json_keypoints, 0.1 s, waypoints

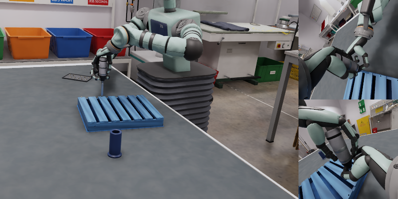R 523 237 123, -15 90 -41, 99 17 1, 10, tips 14 24 90, 14 56 91, 6 38 53. L 525 228 164, 3 0 -100, -65 76 -2, 37, tips 13 -14 104, 20 -64 106, 6 -64 105. Base. Camera 1025 1567 567, -46 -82 -35, -88 46 9
{"right": {"points": [541.3, 128.7, 171.9, 508.0, 234.2, 123.2, 538.0, 239.4, 123.4], "thumb": [14.0, 23.7, 90.0], "index": [14.3, 55.9, 91.5], "middle": [5.6, 37.6, 52.9]}, "left": {"points": [521.9, 228.1, 283.9, 506.5, 249.5, 163.4, 543.2, 206.4, 164.4], "thumb": [12.7, -14.4, 104.5], "index": [19.5, -63.7, 105.5], "middle": [5.6, -63.7, 105.4]}, "base": [0.0, 0.0, 0.000]}

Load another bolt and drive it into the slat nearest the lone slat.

{"right": {"points": [541.8, 129.0, 173.4, 513.0, 234.9, 123.9, 532.7, 238.4, 124.0], "thumb": [15.9, 36.8, 85.0], "index": [17.4, 42.1, 85.1], "middle": [5.6, 37.6, 52.8]}, "left": {"points": [524.3, 229.6, 284.1, 506.5, 251.0, 164.0, 543.2, 207.8, 164.3], "thumb": [12.9, -14.5, 104.5], "index": [19.4, -62.9, 105.5], "middle": [5.7, -63.6, 105.4]}, "base": [0.0, -1.0, 0.000]}
